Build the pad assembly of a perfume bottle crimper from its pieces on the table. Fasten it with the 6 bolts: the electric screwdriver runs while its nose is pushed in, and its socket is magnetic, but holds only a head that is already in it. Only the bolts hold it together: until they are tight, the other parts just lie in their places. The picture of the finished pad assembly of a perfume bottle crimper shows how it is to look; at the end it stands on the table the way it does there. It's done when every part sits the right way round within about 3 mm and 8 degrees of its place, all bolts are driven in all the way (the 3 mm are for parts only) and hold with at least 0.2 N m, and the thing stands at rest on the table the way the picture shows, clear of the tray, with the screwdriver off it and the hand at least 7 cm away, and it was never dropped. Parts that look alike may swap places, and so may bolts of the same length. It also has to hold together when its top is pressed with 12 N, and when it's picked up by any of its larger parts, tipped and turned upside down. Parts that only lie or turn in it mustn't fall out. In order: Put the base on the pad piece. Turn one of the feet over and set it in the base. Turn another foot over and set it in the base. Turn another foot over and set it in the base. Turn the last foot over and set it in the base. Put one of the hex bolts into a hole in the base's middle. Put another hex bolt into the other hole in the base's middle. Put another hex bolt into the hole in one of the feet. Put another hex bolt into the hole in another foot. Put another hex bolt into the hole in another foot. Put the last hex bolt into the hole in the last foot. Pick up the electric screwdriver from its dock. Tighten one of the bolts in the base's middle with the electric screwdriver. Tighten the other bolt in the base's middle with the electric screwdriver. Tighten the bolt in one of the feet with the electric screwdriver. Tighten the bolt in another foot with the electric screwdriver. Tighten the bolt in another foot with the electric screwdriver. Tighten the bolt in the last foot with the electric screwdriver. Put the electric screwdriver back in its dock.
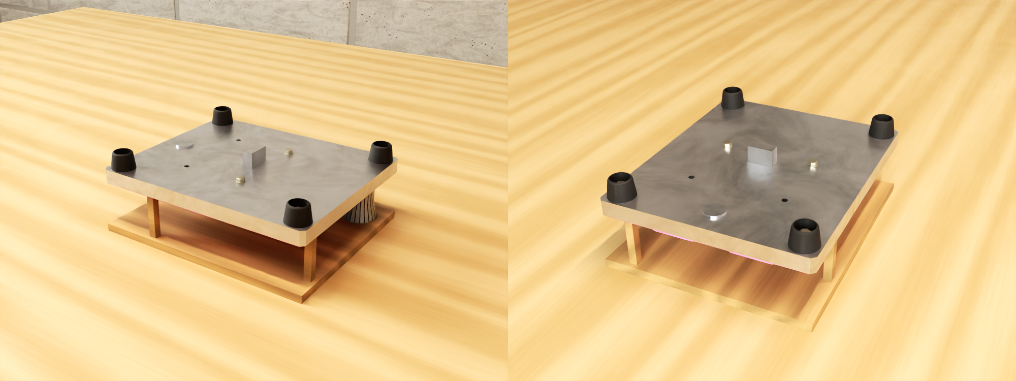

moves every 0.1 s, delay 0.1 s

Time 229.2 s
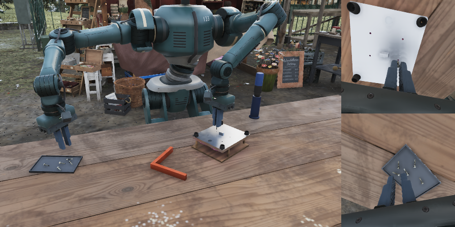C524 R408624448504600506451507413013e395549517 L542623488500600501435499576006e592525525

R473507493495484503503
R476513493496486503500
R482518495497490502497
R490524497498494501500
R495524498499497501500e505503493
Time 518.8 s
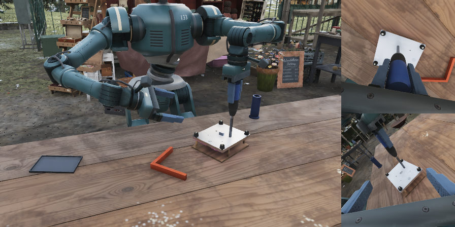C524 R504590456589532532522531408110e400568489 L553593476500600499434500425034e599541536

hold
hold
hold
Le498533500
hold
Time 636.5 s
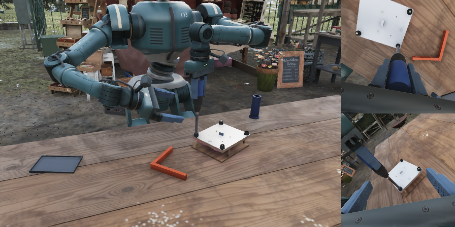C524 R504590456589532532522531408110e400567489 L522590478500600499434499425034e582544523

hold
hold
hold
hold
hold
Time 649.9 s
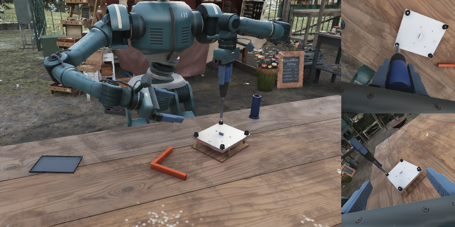C524 R504590456589532532522531408110e400567489 L549586504500600499433499426034e608544548

L500504501
hold
hold
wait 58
L500500500
L500501500
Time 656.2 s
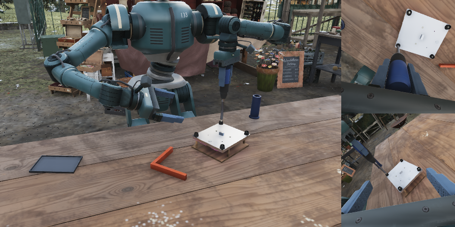C524 R504590456589532532522531408110e400567489 L550587504500600499433499426034e609545548

L500502500
L500502500
L500502500
L500502500
L500502500
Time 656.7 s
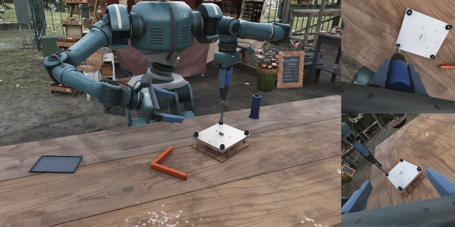C524 R504590456589532532522531408110e400567489 L550589504500600499433499426034e609545549

L500503500
hold
hold
hold
L500503500
hold
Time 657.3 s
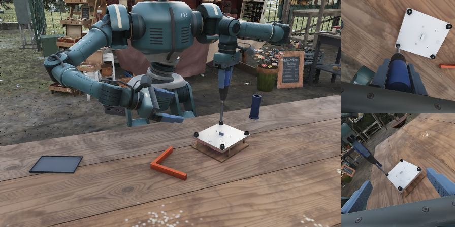C524 R504590456589532532522531408110e400567489 L550589504499600499433499426034e609546549

hold
hold
L500503500
hold
L500502500
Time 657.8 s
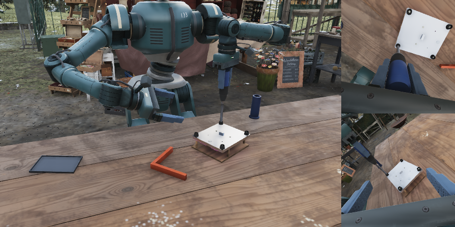C524 R504590456589532532522531408110e400567489 L549590504499600499433499426034e609546549

hold
L500503500
hold
hold
hold
L500503500
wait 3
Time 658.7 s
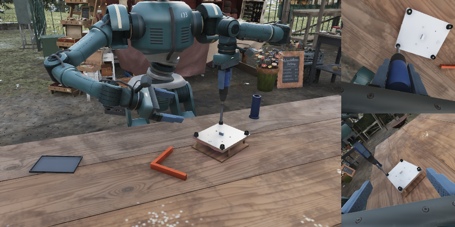C524 R504590456589532532522531408110e400567489 L549590504500600499433499426034e609546548

hold
L500503500
hold
hold
L500503500
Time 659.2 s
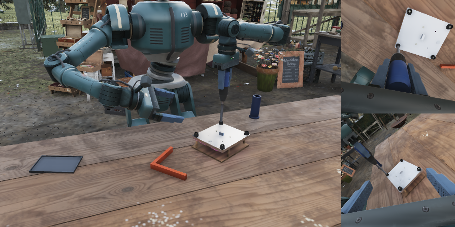C524 R504590456589532532522531408110e400567489 L549590504500600499433499426034e609546548

hold
hold
L500503500
hold
hold
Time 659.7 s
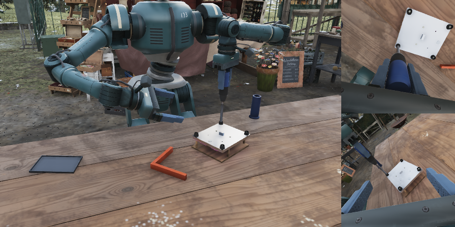C524 R504590456589532532522531408110e400567489 L549590504500600499433499425034e609546548

L500503500
hold
hold
L500503500
hold
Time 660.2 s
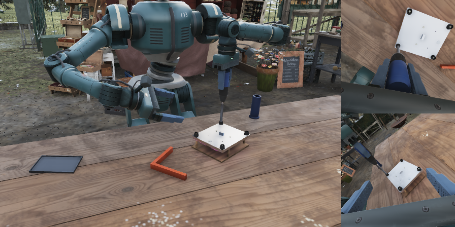C524 R504590456589532532522531408110e400567489 L549590504500600499433499425034e609546548

hold
L500503500
hold
hold
L500503500
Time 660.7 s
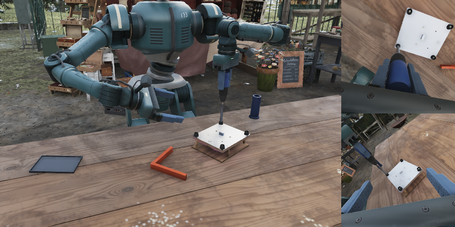C524 R504590456589532532522531408110e400567489 L549591504500600499433499426034e609546548

hold
hold
L500504500
hold
L500503500
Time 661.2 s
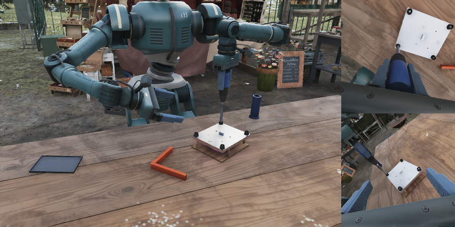C524 R504590456589532532522531408110e400567489 L549591504500600499433499425034e609546548

hold
hold
hold
hold
L500503500
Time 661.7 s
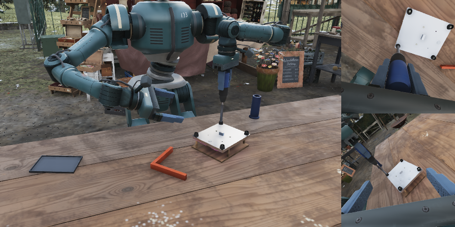C524 R504590456589532532522531408110e400567489 L549591504500600499433499426034e609547548

hold
hold
L500504500
hold
L500503500
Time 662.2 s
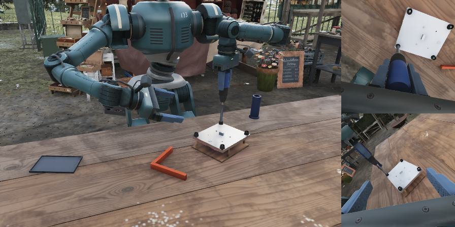C524 R504590456589532532522531408110e400567489 L549591504500600499433499426034e609547548

hold
hold
hold
hold
hold
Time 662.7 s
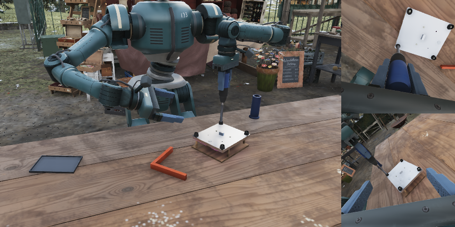C524 R504590456589532532522531408110e400567489 L549591504500600499433499426034e609547548

Le492541499
hold
hold
L501503500
hold
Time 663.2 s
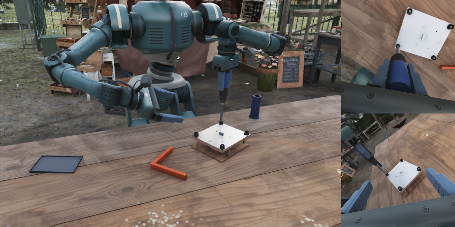C524 R504590456589532532522531408110e400567489 L549591504500600499433499425034e607557548

hold
hold
hold
L500504500
hold
